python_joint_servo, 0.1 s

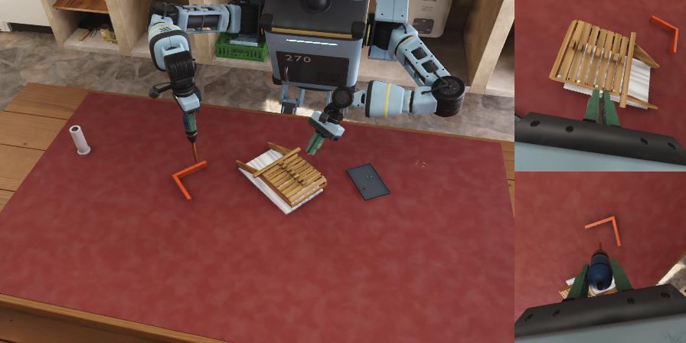R joints 144 45 -107 82 -72 94 -94, 566 -313 294, 0 0 -100, -77 -64 0, 36. L joints 111 39 -100 133 -139 63 -110, 437 51 119, 46 -40 -79, -60 -80 6, 6. Torso joints 396. Base. Camera 1561 154 1241, -65 -17 -74, -22 97 -3
right.servo_j([2.507, 0.781, -1.871, 1.436, -1.262, 1.641, -1.644])
right.gripper.move(0.036)
left.servo_j([1.932, 0.683, -1.752, 2.323, -2.421, 1.097, -1.925])
left.gripper.move(0.006)
torso.move(0.396)
base.move(0.000, 0.000, 0.000)

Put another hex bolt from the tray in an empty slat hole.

right.servo_j([2.506, 0.781, -1.871, 1.436, -1.261, 1.641, -1.644])
right.gripper.move(0.026)
left.servo_j([1.924, 0.626, -1.782, 2.301, -2.495, 1.113, -1.922])
left.gripper.move(0.000)
torso.move(0.397)
